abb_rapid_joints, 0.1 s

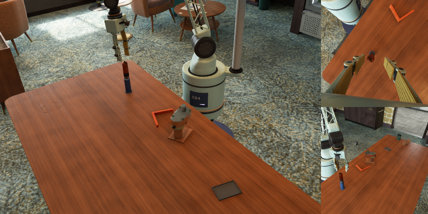R joints 64 11 124 4 50 -149, 269 -452 282, 1 9 -100, 99 -14 0, 75. Torso joints 21. Base. Camera 1921 461 1161, -76 -32 -57, -34 94 -6
MoveAbsJ [64.0,11.1,123.6,3.9,49.5,-148.7], vmax, fine, tool0;
g_MoveTo 75.3;
Set_torso [21.1];
Set_base [0.0,0.0,0.0];

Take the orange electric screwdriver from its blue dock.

MoveAbsJ [64.0,9.7,126.4,0.8,44.6,-146.5], vmax, fine, tool0;
